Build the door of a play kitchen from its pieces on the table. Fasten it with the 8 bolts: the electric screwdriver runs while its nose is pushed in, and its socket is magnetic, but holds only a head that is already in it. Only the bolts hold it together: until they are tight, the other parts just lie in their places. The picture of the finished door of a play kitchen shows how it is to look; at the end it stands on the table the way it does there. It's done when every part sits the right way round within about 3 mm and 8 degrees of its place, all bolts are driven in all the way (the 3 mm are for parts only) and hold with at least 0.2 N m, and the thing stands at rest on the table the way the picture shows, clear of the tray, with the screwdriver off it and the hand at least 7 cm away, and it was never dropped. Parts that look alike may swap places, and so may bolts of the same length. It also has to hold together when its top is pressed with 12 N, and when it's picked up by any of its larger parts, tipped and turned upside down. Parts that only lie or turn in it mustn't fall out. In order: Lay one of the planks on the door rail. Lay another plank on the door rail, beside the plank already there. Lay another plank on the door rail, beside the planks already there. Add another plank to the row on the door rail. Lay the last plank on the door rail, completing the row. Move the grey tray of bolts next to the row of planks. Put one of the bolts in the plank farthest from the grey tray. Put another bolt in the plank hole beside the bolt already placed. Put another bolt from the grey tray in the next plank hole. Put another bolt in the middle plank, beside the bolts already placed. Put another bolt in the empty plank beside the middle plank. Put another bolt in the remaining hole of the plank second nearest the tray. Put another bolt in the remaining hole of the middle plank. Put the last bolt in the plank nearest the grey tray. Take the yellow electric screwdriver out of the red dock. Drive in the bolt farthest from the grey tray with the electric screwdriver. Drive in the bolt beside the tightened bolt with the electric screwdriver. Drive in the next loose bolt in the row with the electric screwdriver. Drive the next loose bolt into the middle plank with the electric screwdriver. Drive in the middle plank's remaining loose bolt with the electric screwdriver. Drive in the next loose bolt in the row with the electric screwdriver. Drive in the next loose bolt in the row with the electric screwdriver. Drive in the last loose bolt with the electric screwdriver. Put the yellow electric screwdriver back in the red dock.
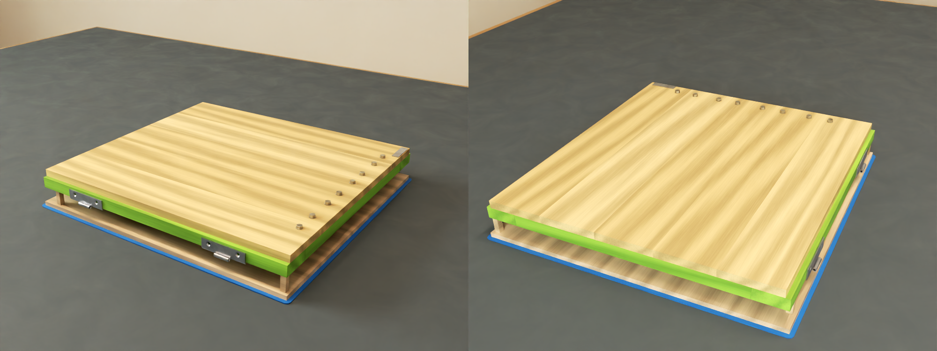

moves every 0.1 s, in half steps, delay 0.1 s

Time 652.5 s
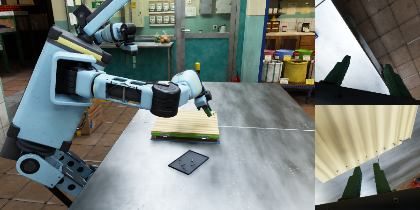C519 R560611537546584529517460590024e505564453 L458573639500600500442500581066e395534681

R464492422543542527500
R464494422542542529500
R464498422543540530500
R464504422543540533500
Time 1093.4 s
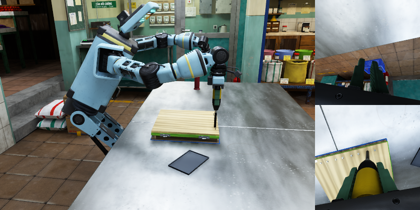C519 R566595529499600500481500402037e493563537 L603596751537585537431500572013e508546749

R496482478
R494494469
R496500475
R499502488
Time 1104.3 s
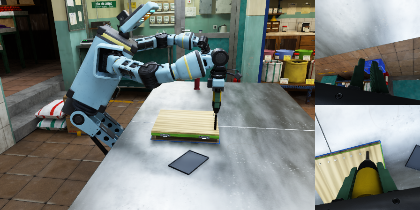C519 R565597523500600500481499402037e492563537 L603596751538585537431500572013e508546749

R502514499
hold
hold
hold
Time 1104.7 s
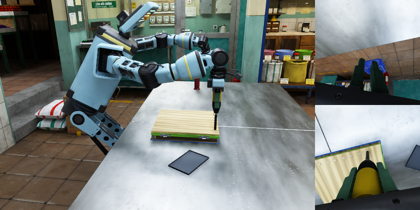C519 R565597523500600499481499402037e492563537 L603596751538585537431500572013e508546749

hold
hold
hold
hold
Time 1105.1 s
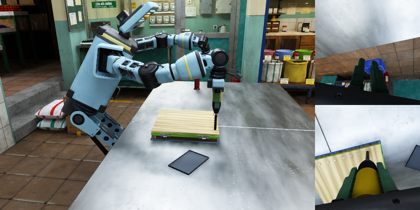C519 R565597523500600500482500402037e492563537 L603596751538585537431500572013e508546749

R502514499
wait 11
R502512499
R502510499
R502504499
R502494499
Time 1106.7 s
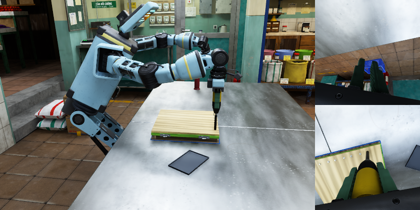C519 R565597523500600500481500402037e492563537 L603596751538585537431500572013e508546749

R502480499
R502462499
R500444500
R498442501
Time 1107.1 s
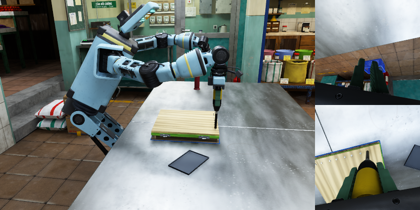C519 R565593523499600500481500402037e493561537 L603596751537585537431500572013e508546749

R498450501
R500462500
R500476500
hold
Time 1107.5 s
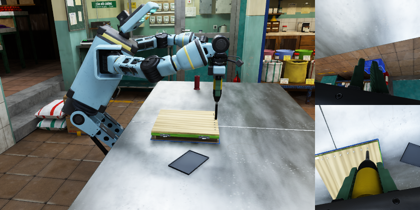C519 R565583523500600500482500402037e495556539 L603596751537585537431500572013e508546749

hold
hold
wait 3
B500501500
B501505500
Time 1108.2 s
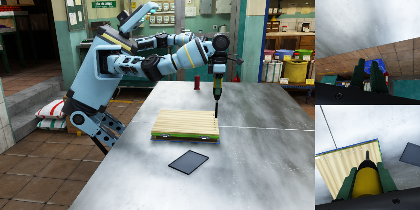C519 R565582523500600500481500402037e496555540 L603596751537585537431500572013e508546749

B503509500
B504513500
R501496504 B505517500
B505521500
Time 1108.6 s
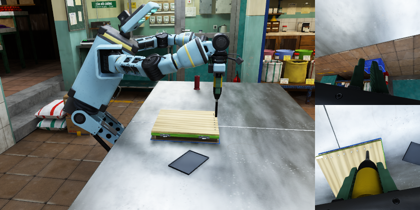C519 R566582527500600500481500402037e496555543 L604596755537585537431500572013e509546753

B506524500
B507527500
B508530500
B509532500
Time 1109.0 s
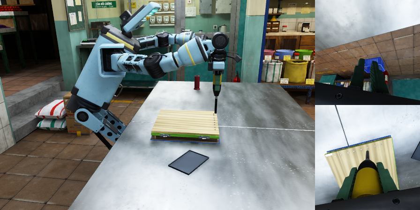C519 R568581539500600500481500402037e498555554 L606596767538585537431500572013e510546763

B509534500
B510536500
B510537500
B510537500
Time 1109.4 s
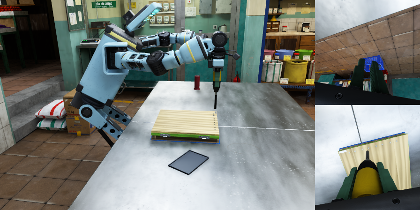C519 R571581554500600500481500402037e501555569 L609596782538585537431500572013e513546778

B510538500
B510538500
B510537500
B510535500
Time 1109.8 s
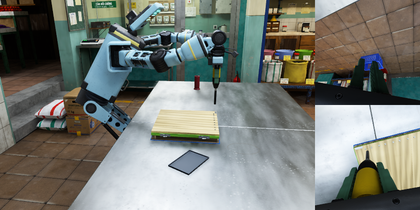C519 R574581571500600500481500402037e504555586 L612596799537585537431500572013e516546795

B509534500
B508532500
B508529500
B507526500
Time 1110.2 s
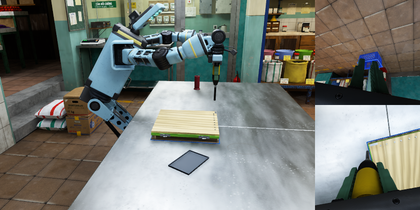C519 R576581586500600500481500402037e507555601 L615596814537585537431500572013e519546811

B506523500
B505520500
B505516500
B504512500
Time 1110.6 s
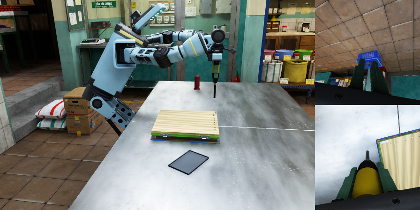C519 R578581596500600500481500402037e509555612 L617596824537585537431500572013e521546821

B502508500
hold
hold
hold
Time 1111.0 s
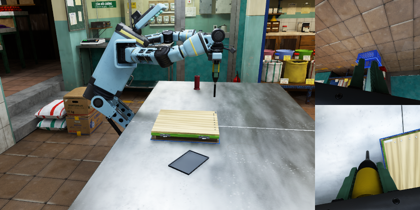C519 R579581599500600500481499402037e510555615 L617596827537585537431500572013e522546825

hold
hold
hold
hold
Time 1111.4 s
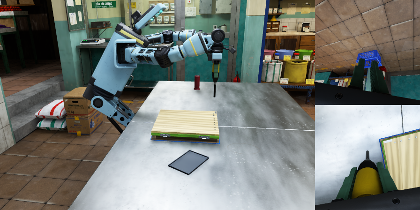C519 R579581599500600500481500402037e510555615 L617596827537585537431500572013e522546825

hold
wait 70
R500498510500496500500
R500496523500488500500
R497494542500478500500e491504492
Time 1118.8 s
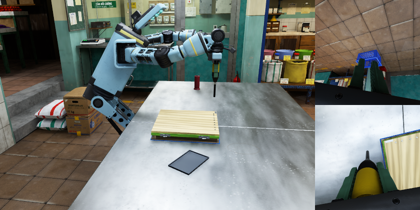C519 R579581600500600500484500401037e509556615 L617596827537585537431500572013e522546825

R496492561500468500500
R495492576500460500500e492498493
R496490588501454502500
R497492592501452502500e502494503
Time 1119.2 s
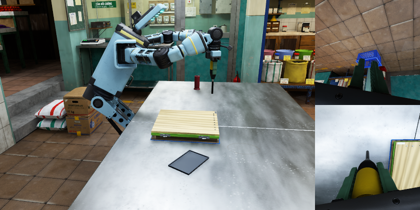C519 R578580615500600499510499400037e508556614 L617595827538585537431500572013e522546825

R498492597503452500500e504486505
R497488595502452499500e505474506
R497486595502450499500e507466510
R496494594500450500500e511464514
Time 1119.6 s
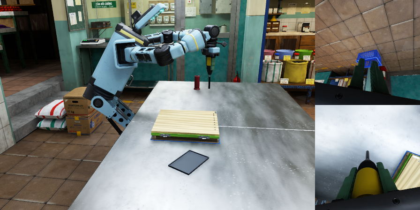C519 R577579635500600499545499411037e509553615 L617595827538585537431500572013e522546825

R497494595501452502500e514464519 Le501504502
R497492595501452502500
R494492592500452500500e522474529
R498482594502450499500
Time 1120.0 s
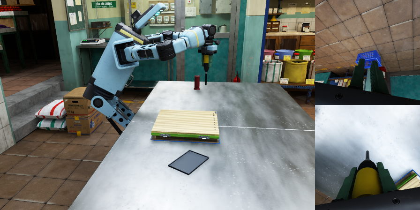C519 R576578656500600499574500433037e512547619 L617596827537585537431499572013e522547825

R496490591500452500500
R497492592500452500500e531488541
R497494592500452500500
R496490594500452500500e529480548
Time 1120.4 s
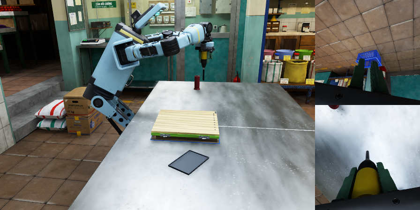C519 R575576676500600499594500465037e518543627 L617596827538585537431500572013e522546825

R494492592501452502500e524472552
R497490592500452500500
R496492591500452500500
R497486592502452499500
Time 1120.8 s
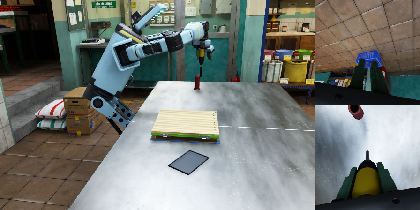C519 R574574697500600499600500501037e524538639 L617596827537585537431500572013e522547825

R497492592500452500500
R497492592500452500500
R495494589500454500500
R497498575502460499500
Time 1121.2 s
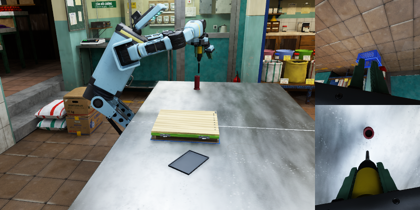C519 R573573717500600499593500537037e530537654 L617596827537585537431500572013e522547825

R496504558502470499500e508494547
R498506537500480500500 Le499494498
R499504518500490500500e505500516
R500500507
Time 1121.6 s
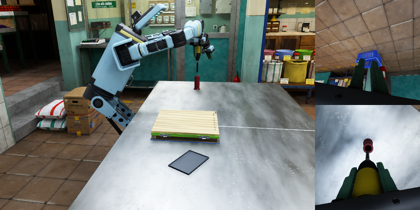C519 R573573728501600499583500556037e532536665 L617595827538585537431500572013e522547825

hold
R500496500500500500500
hold
hold
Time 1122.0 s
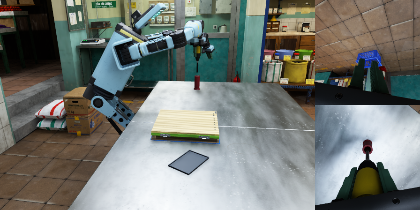C519 R573574729500600500583500556037e532537665 L617596827537585537431500572013e522546825

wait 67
R500500500
R500502500
R500508500
R500516500
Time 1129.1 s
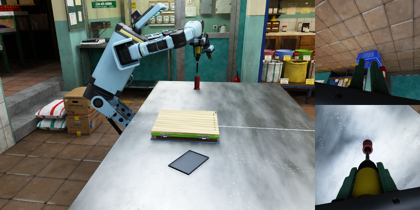C519 R573575729500600500583500556037e532537665 L617596827537585537431500572013e522546825

R500524500
R500530500
R500534500
R500540500
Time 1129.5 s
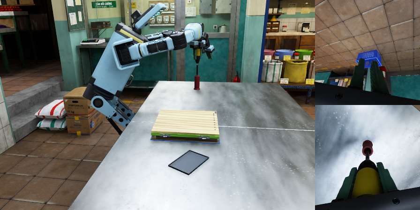C519 R573580729500600500583500556037e533540664 L617596827537585537431500572013e522546825

R500546503
R498550501
R498554501
R500552500
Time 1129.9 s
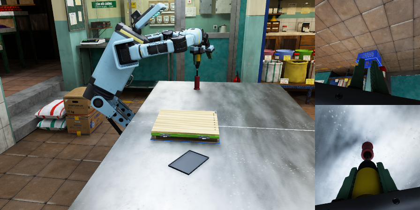C519 R573591729500600499583500556037e534545663 L617596827537585537431500572013e522546825

R500550500
R499540498
R499530498
R502520499
